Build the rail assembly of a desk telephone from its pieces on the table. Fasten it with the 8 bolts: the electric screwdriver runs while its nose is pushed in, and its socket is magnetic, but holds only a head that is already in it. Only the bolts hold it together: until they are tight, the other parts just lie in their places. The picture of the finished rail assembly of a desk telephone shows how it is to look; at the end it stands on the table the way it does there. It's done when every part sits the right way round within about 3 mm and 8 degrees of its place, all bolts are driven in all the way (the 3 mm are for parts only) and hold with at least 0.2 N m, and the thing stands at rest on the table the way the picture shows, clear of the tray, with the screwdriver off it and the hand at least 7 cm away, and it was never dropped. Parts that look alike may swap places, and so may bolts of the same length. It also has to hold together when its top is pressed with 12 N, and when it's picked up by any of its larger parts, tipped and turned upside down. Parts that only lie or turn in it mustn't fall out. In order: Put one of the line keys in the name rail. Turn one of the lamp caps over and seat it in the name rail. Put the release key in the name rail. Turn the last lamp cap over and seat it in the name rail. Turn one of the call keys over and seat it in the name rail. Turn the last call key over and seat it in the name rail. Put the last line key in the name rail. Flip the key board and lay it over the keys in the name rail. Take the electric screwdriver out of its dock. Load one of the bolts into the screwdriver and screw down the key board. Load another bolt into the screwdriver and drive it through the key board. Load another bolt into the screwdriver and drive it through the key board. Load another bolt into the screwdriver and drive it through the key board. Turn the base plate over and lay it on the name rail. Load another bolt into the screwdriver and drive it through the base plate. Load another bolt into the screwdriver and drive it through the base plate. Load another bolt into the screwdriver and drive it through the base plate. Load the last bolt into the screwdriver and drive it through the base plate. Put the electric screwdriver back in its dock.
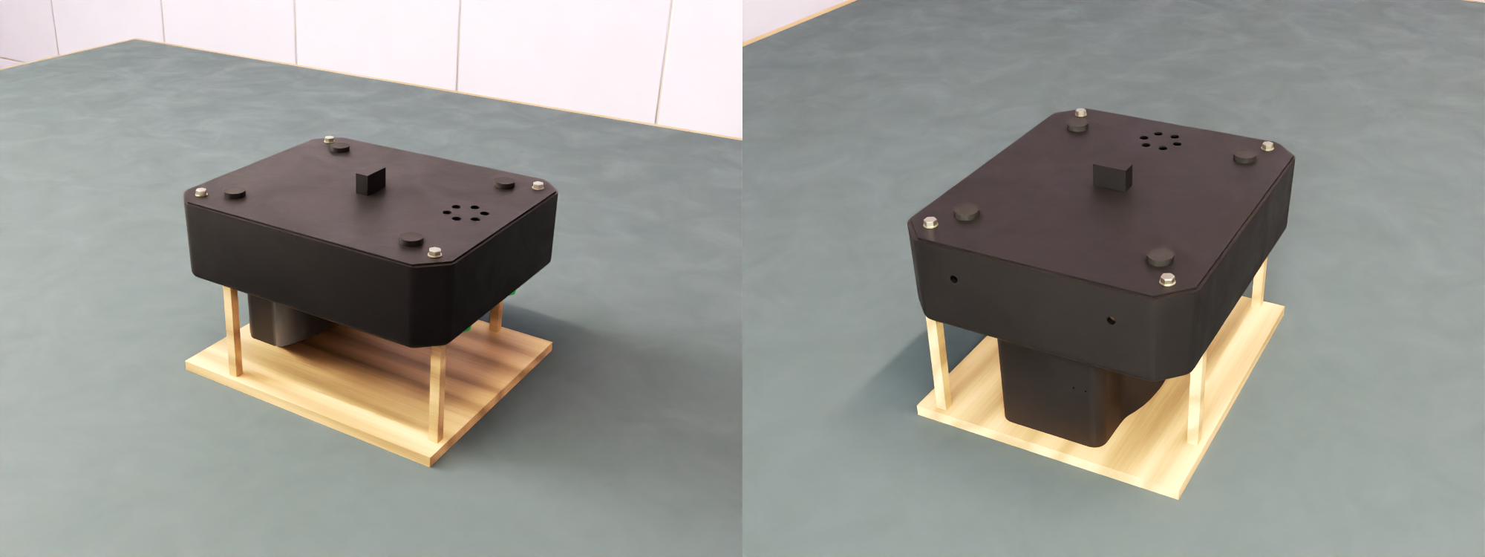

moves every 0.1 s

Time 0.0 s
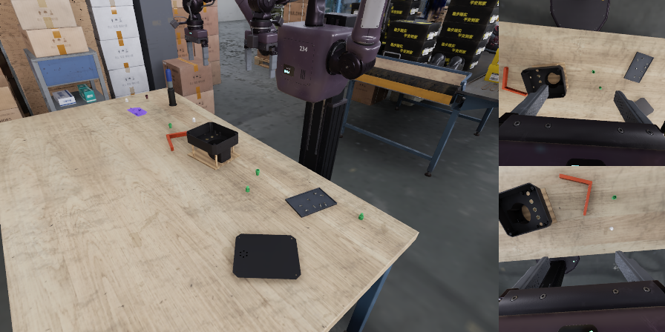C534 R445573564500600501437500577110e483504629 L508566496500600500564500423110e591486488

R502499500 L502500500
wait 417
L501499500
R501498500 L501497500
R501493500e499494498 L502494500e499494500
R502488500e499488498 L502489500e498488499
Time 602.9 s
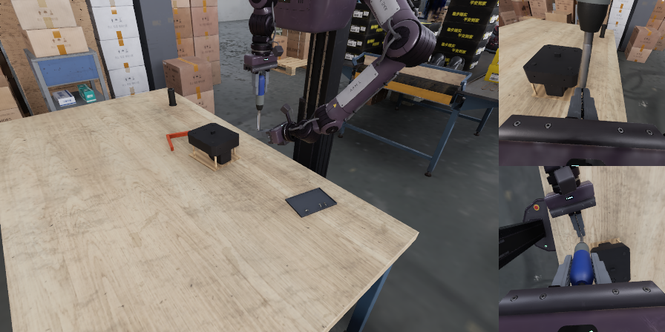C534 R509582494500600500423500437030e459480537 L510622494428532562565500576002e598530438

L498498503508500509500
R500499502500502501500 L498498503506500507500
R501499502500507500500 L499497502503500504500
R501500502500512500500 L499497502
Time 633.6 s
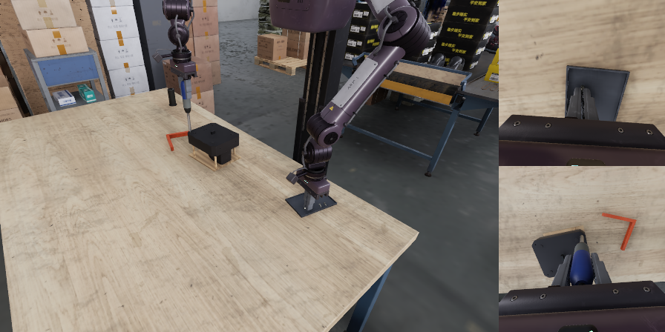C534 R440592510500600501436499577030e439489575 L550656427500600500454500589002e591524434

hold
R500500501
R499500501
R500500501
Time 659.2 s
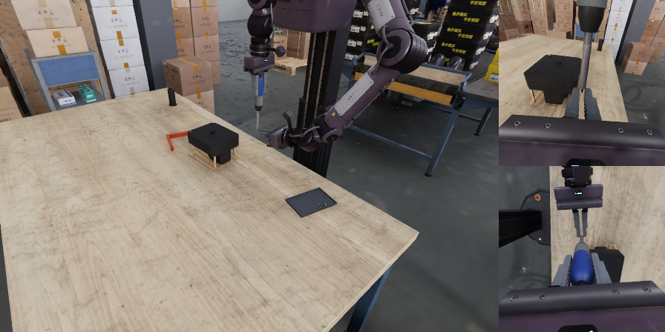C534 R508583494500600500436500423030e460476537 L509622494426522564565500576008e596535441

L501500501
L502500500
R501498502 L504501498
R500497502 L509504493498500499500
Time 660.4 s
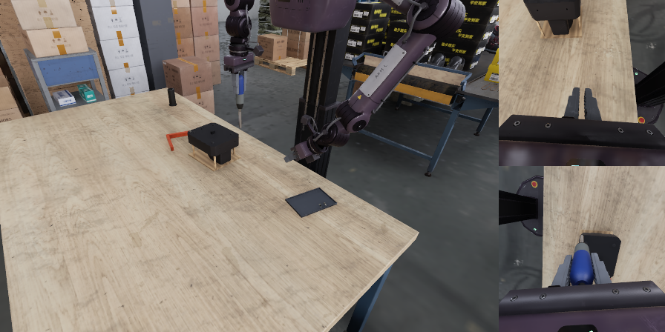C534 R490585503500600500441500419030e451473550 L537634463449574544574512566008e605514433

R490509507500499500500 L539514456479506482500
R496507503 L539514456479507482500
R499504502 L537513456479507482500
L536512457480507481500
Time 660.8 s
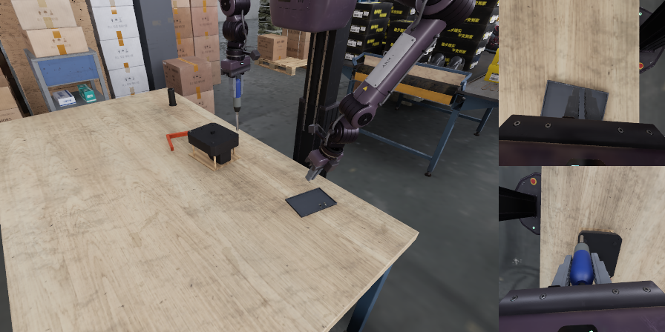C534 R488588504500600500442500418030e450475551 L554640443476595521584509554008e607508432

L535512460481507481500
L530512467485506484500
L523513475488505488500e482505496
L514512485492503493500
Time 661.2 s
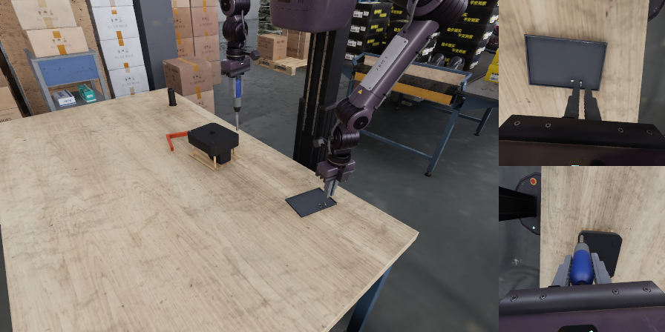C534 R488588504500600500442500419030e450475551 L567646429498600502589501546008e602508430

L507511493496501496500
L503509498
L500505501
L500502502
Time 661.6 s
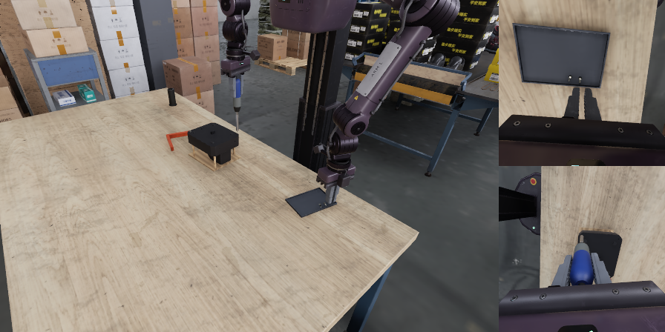C534 R488588504500600500442500419030e450475551 L568649428501600500589499545008e599511430

L500500502
hold
hold
hold
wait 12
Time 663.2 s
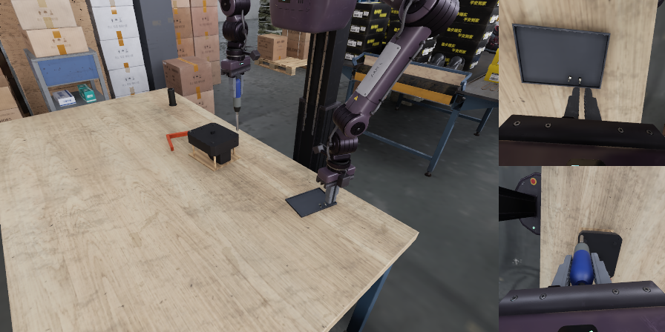C534 R488588504500600500442500419030e450475551 L568650428501600500589500545008e598511430

hold
hold
hold
hold
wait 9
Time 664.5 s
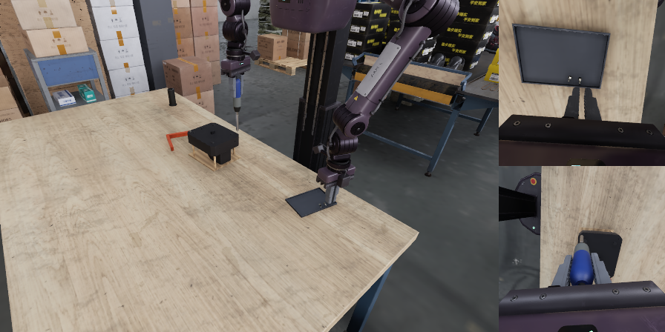C534 R488588504500600500442500419030e450475551 L568650428501600500589500545008e598511430

hold
hold
hold
hold
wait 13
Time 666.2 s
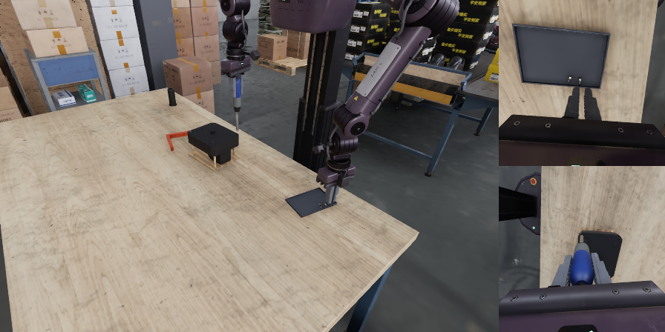C534 R488588504500600500442500419030e450475551 L568650428501600500589500545008e598511430

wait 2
L499499501500500500492
L498500502
L497501503
L496502504
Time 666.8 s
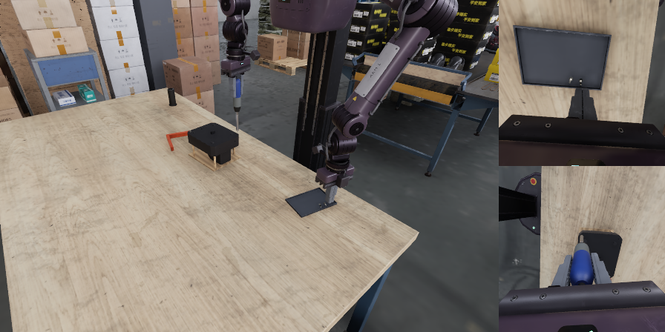C534 R488588504500600500442500419030e450475551 L567650429501600500589499545000e598512430

L495503504
L495503504
L495503504
L496504503
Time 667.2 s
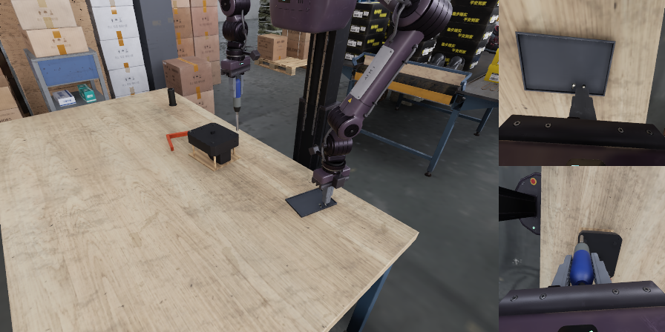C534 R488588504500600500442500419030e450475551 L564652430501600500589499545000e595513430

L499504502
L500504502
L500504502
L501502502
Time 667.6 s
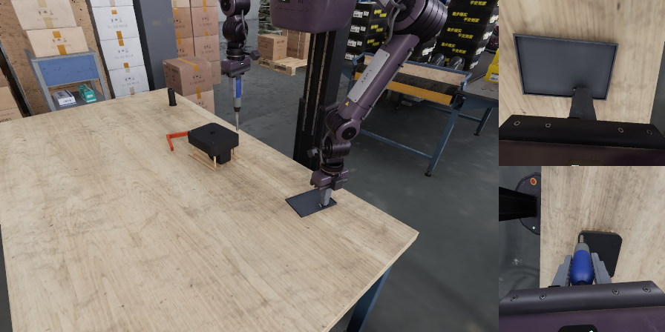C534 R488588504500600500442500419030e450475551 L564654430501600500589499545000e593515430

L501501502
L502501502
L503501503
L504500504
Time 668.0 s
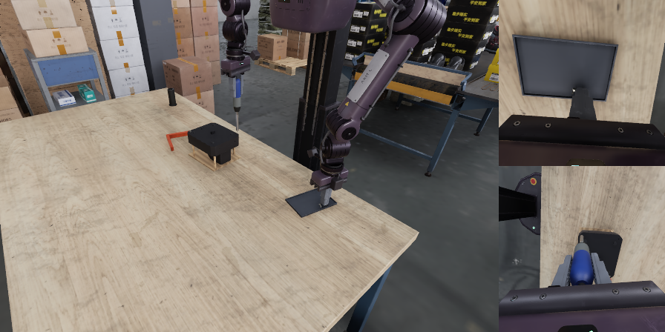C534 R488588504500600500442500419030e450475551 L564654430500600500589500545000e594515430

L505500506
L505501506
L505501507
L504501506
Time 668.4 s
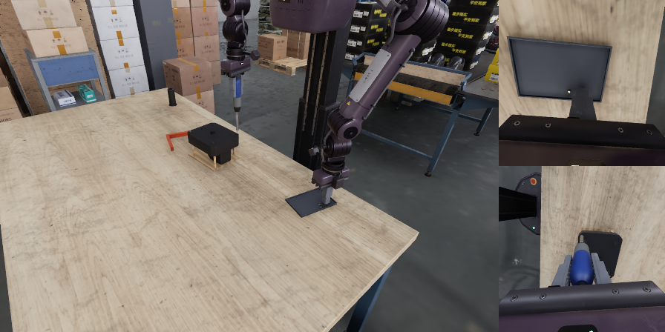C534 R488588504500600500442500419030e450475551 L566654432500600500589500545000e595515431

L503500504
L502498503
L501496502
L499493502
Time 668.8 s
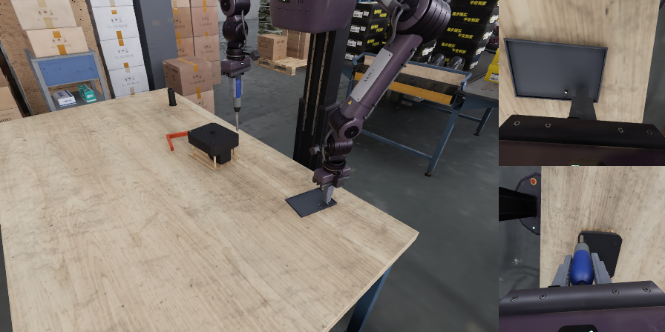C534 R488588504500600500442500419030e450475551 L566654433501600500589499545000e596515430

L500493502
hold
L500499501
hold
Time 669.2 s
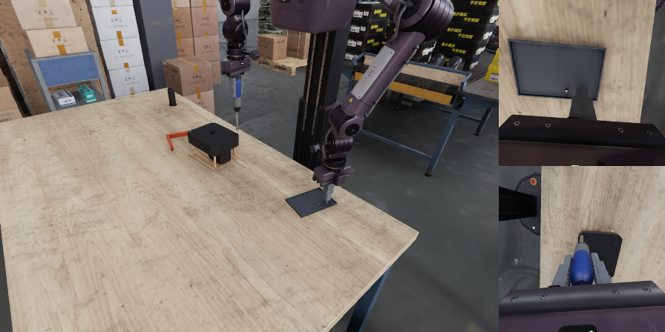C534 R488588504500600500442500419030e450475551 L566652433501600500589500545000e596514430

hold
hold
L500499502500500500514
L500497501500500500509
L501493500
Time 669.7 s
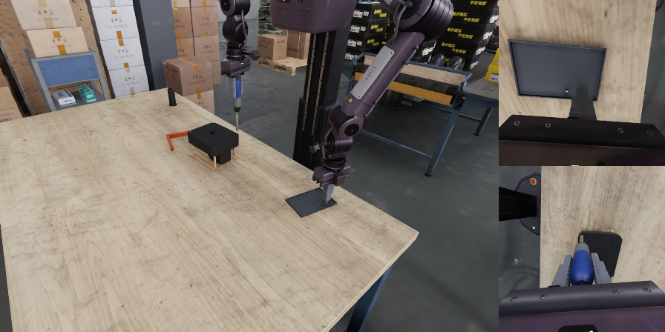C534 R488588504500600500442500419030e450475551 L566652433501600500589499545000e597513430

L502490498
L503488495
L503489493
L503493492500500501500
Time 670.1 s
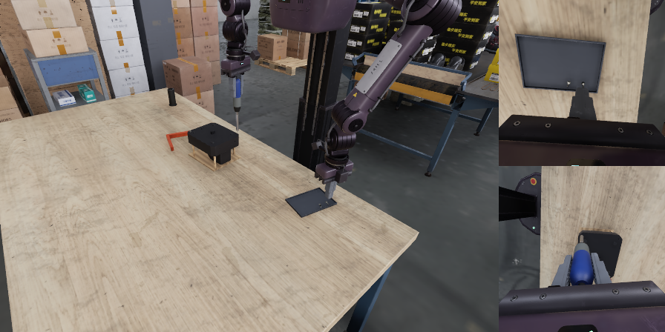C534 R488588504500600500442500419030e450475551 L567647431501600500589499545000e600510430

L503498494
L502503496
L501506499
L500504501
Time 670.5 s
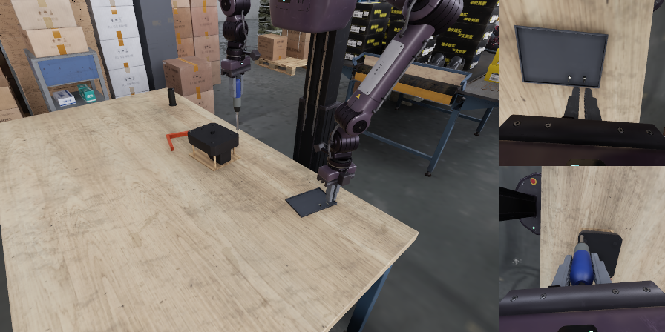C534 R488588504500600500442500419030e450475551 L568649429500600500589500545008e600511430

L500502502
hold
hold
hold
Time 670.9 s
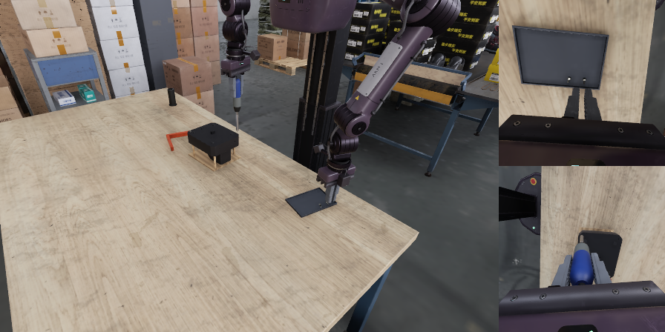C534 R488588504500600500442500419030e450475551 L568649429500600500589500545008e599511430

hold
hold
hold
hold
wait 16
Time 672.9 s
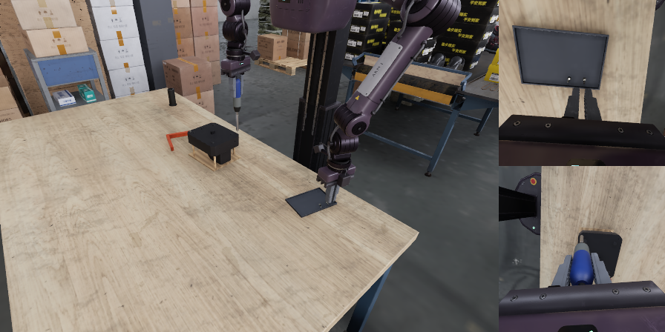C534 R488588504500600500442500419030e450475551 L568649429500600500589500545008e599511430

hold
hold
hold
hold
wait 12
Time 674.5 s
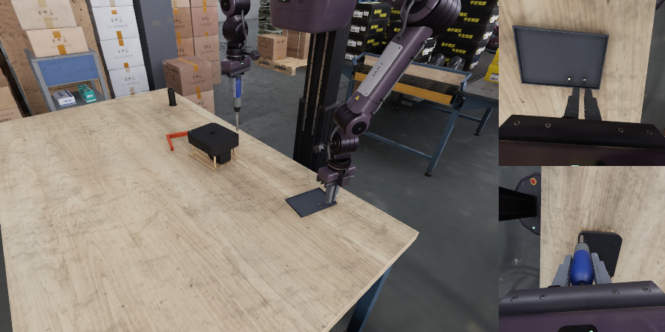C534 R488588504500600500442500419030e450475551 L568649429500600500589500545008e599511430

hold
hold
hold
hold
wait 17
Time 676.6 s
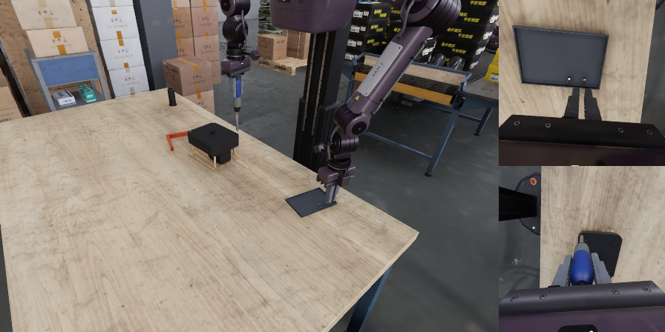C534 R488588504500600500442500419030e450475551 L568649429500600500589500545008e599511430

hold
hold
hold
hold
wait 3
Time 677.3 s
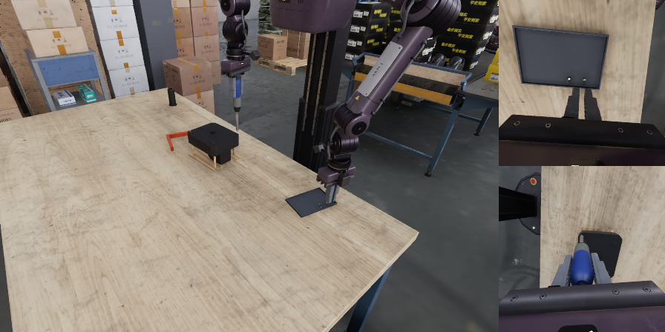C534 R488588504500600500442500419030e450475551 L568649429500600500589500545008e599511430

hold
hold
hold
hold
hold
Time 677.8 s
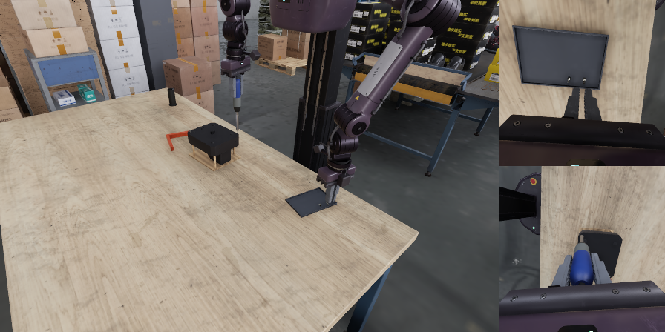C534 R488588504500600500442500419030e450475551 L568649429500600500589500545008e599511430

hold
R500499501 L500500502
R499501502 L499501504500499500500
R498503502 L498504507499496500500
R497504503 L497507510499495500500
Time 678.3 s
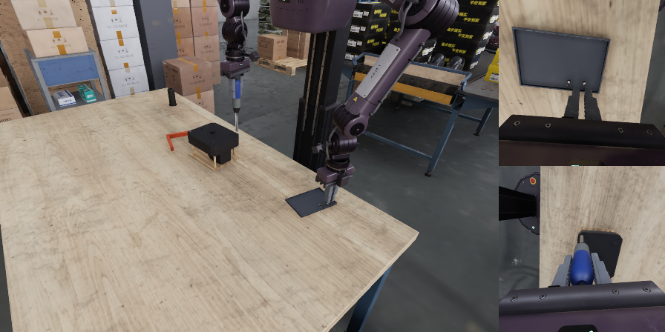C534 R488589504500600500442500419030e450476551 L567651431500600500587500549008e599512430

R498503503 L497506510500496500500
R499502502 L498502506500497500505
L499500503
hold
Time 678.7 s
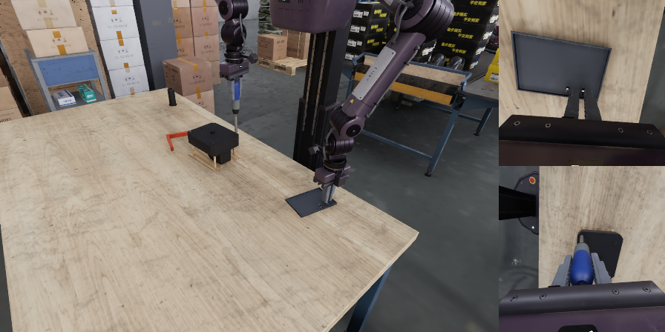C534 R487590504500600500442500419030e449477551 L566653433500600500586500552008e597514431

L501500501
L501501501500500500505
L500504502
L500506502
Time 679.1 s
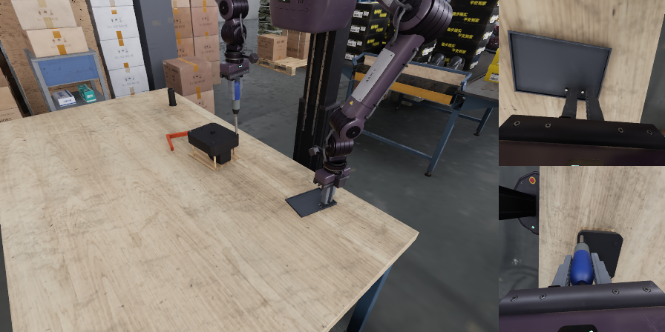C534 R487590504500600500442500419030e449477551 L566654433500600500586500552013e597515431

L500505501
L500503500
L500501500500500500503
hold
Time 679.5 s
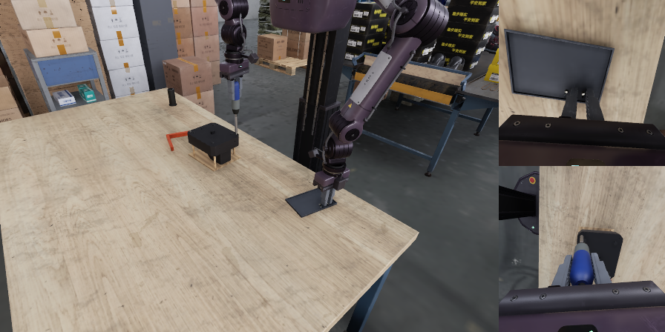C534 R487590504500600500442500419030e449477551 L566656432500600500585500552013e595516431

hold
L501499502499500500494
hold
hold
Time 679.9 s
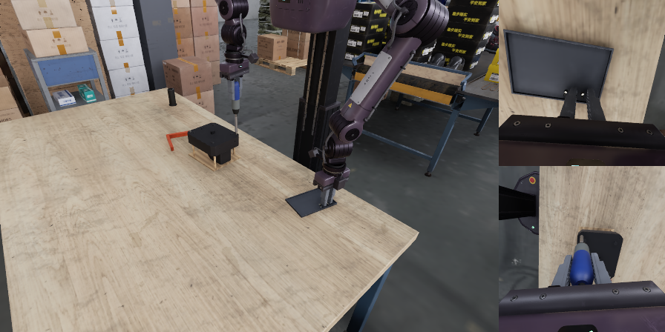C534 R487590504500600500442500419030e449477551 L566656433500600499585500552016e596516431

L500499501
hold
hold
hold
L500499502
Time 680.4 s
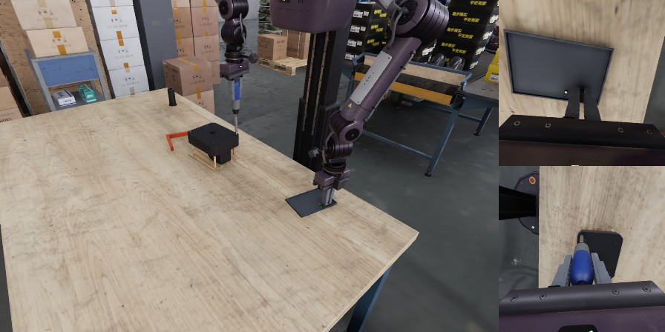C534 R487590504500600500442500419030e449477551 L566656433500600499585500552007e595516431

L499499504
L498499507
L497499508
L498499506
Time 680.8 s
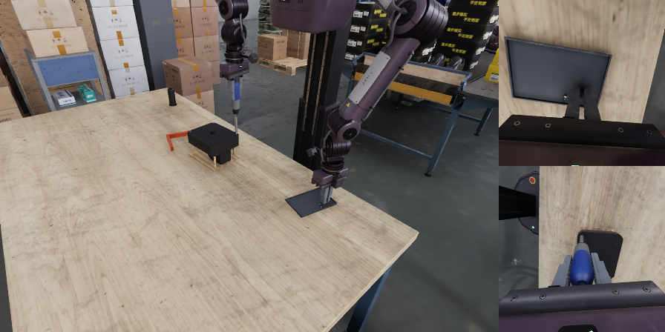C534 R487590504500600500442500419030e449477551 L565656435500600499585500552007e595517431

L499498504500500500504
hold
L501499500
L503499498
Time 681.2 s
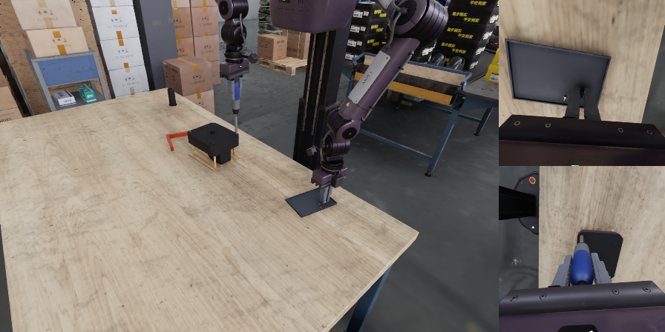C534 R487590504500600500442500419030e449477551 L565656435500600499585500552008e595517431

L504499496
L503499495
L503499497
L502499499
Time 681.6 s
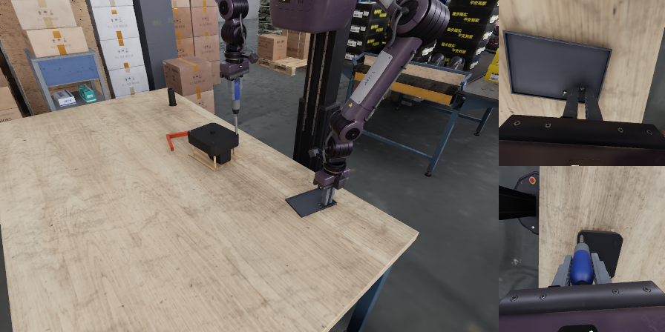C534 R487590504500600500442500419030e449477551 L567656433500600500586500552011e596516431

hold
hold
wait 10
R501500501
R500501501
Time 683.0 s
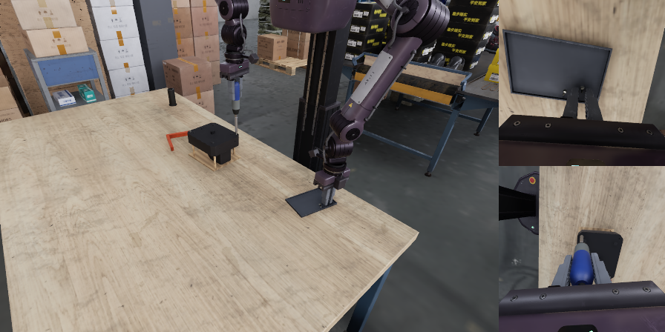C534 R487591504500600500442500419030e449477551 L567656433500600500585500552011e596516431

hold
R500500502
R501500502
R501501502
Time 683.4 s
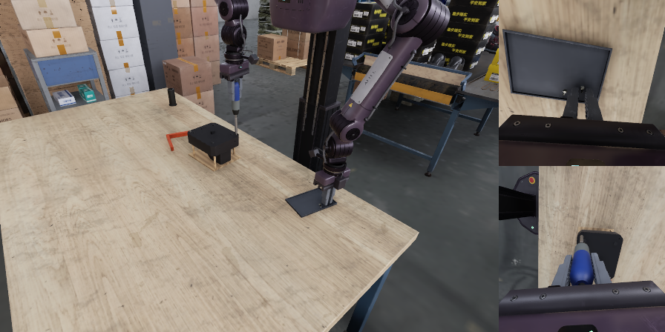C534 R487591504500600500442500419030e449477551 L567656433500600499585500552011e596516431

hold
hold
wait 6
L501500500
L501500499
